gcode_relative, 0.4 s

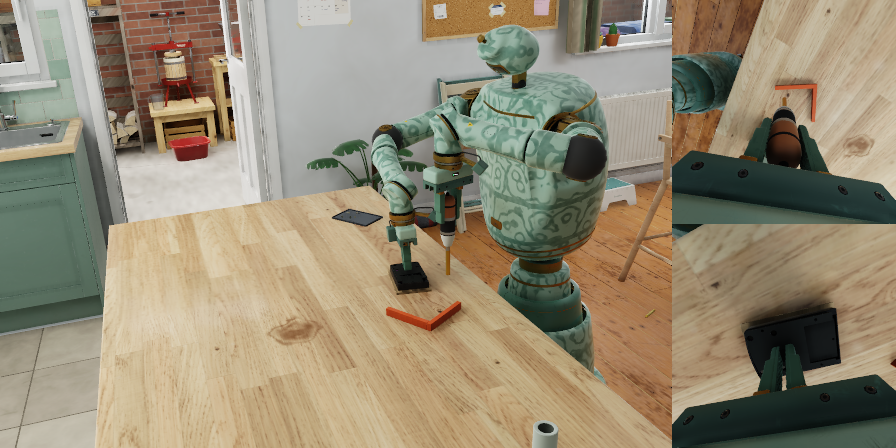R 463 59 804, -5 6 -100, 20 98 5, 7. L 445 264 1013, 0 -2 -100, 97 25 0, 35. Base. Camera 1096 1550 1566, -26 -89 -37, -95 31 -6

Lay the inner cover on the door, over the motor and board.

T1 G91 G1 X0.4 Y-1.6 Z-1.3 A-0.4 B-1.0 C0.0 S0.0
T2 G91 G1 X0.0 Y0.0 Z0.0 A0.0 B0.0 C0.0 S0.3
